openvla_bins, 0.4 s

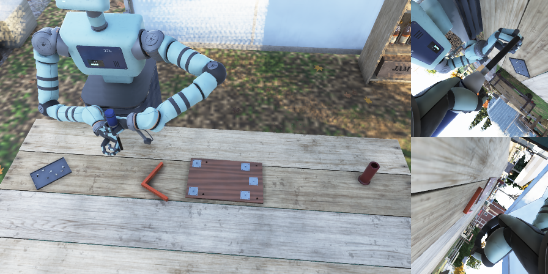R -390 76 1298, -5 92 -39, 100 4 -4, 0, tips 15 34 90, 16 43 91, 6 37 57. L -377 -12 1150, -81 53 -25, 55 55 -63, 0, tips 31 -54 86, 17 -29 61, 5 -28 60. Base. Camera 1905, 0 -64 -77

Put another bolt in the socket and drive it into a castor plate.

162 124 121 108 127 128 0 128 128 128 128 128 128 128 128 128 128 128 128 128 128 128 0 128 128 128 128 128 128 128 128 128 128 128 128
